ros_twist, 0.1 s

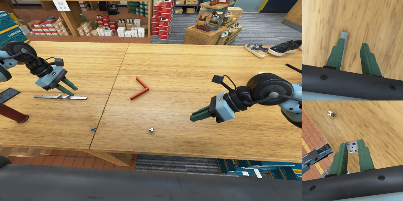R 412 -159 874, 0 61 -79, 81 -47 -36, 19. L 543 417 847, 1 -34 -94, -100 -1 -1, 30. Base. Camera 210 4 1233, 60 3 -80, 5 -100 0

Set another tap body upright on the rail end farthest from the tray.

right_twist: {linear: {x: 0.073, y: 0.144, z: 0.068}, angular: {x: 1.00, y: -0.49, z: 0.49}}
right_gripper: {position: 0.000}
left_twist: {linear: {x: -0.051, y: -0.226, z: 0.059}, angular: {x: -0.68, y: -0.01, z: 0.01}}
left_gripper: {position: 0.034}
cmd_vel: {linear: {x: 0.000, y: 0.000}, angular: {z: 0.00}}
